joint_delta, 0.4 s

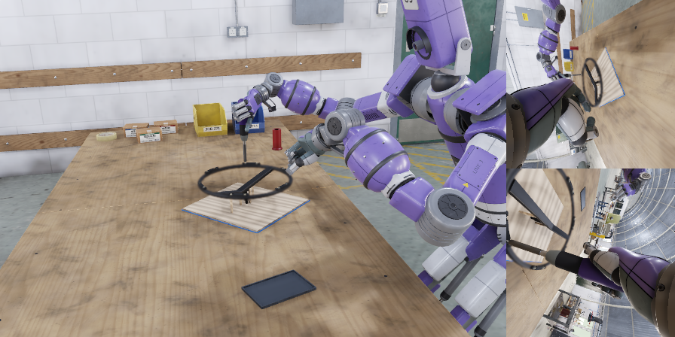R joints 69 59 -2 71 107 -68 -128, 628 -459 265, 92 -2 -38, 2 100 0, 0, tips 65 96 78, 21 40 87, 5 34 77, -11 28 65. L joints 85 37 -40 118 69 -69 -65, 545 35 230, 75 -16 -64, 29 95 10, 4, tips 17 -33 106, 18 -61 108, 6 -44 74, -10 -40 66. Torso joints 358. Base. Camera 814 1195 646, -15 -93 -32, -98 17 -4

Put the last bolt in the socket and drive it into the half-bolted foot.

R498499499500499500501500t499500502i501500492m500503492r500503494 L500500500501500500500501t500500501i500500500m500500500r500500500 B500500500
